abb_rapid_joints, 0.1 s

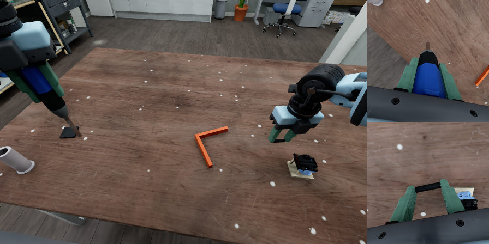R joints 128 42 -110 91 -85 75 37, 561 -251 836, 1 0 -100, 18 -98 1, 42. L joints 137 63 -81 111 -74 109 -93, 441 330 1047, 0 0 -100, 58 -81 0, 33. Torso joints 362. Base. Head 8 48. Camera 208 11 1261, 66 9 -74, 14 -99 0
T_ROB_R: MoveAbsJ [128.1,41.7,-109.8,91.4,-84.8,75.2,37.4], vmax, fine, tool0;
T_ROB_R: g_MoveTo 41.7;
T_ROB_L: MoveAbsJ [137.1,63.5,-81.5,111.5,-73.8,108.9,-93.0], vmax, fine, tool0;
T_ROB_L: g_MoveTo 32.5;
Set_torso [362.3];
Set_base [0.0,0.0,0.0];
Set_head [7.9,48.1];

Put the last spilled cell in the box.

T_ROB_R: MoveAbsJ [131.6,47.1,-110.1,96.1,-83.4,78.0,40.7], vmax, fine, tool0;
T_ROB_R: g_MoveTo 31.8;
T_ROB_L: MoveAbsJ [136.9,63.4,-81.6,111.6,-73.8,108.8,-92.9], vmax, fine, tool0;
T_ROB_L: g_MoveTo 0.0;
Set_torso [364.2];
Set_base [-0.1,0.1,0.0];
